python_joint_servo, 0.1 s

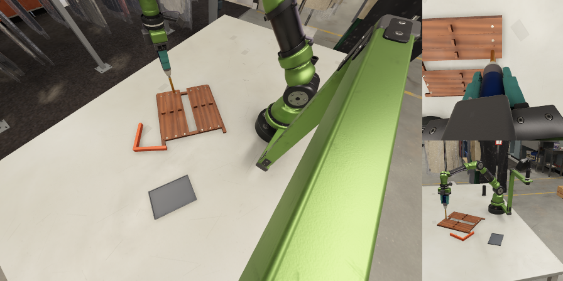R joints -7 35 9 71 -30 87 -70, 494 118 178, 0 3 -100, 87 -50 -1, 34. Camera 19 448 528, 28 -38 -88, -80 -59 0
arm.servo_j([-0.130, 0.613, 0.156, 1.240, -0.520, 1.522, -1.220])
arm.gripper.move(0.034)

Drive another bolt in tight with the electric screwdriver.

arm.servo_j([-0.130, 0.612, 0.157, 1.238, -0.520, 1.525, -1.222])
arm.gripper.move(0.001)
